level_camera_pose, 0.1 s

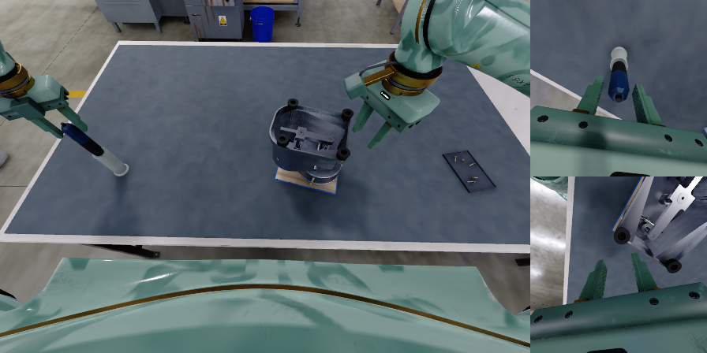R 207 324 267, 0 100 0, -48 0 88, 38. L -483 388 336, 0 100 -1, 92 1 39, 45. Base. Head 1 62. Camera 1354, 0 89 46, 100 0 0
R552581317500600500452500588038 L379597334500600499592501539045 B500500500 E500500

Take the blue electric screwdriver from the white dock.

R559575317500600500452500588038 L380603334500600499592501539045
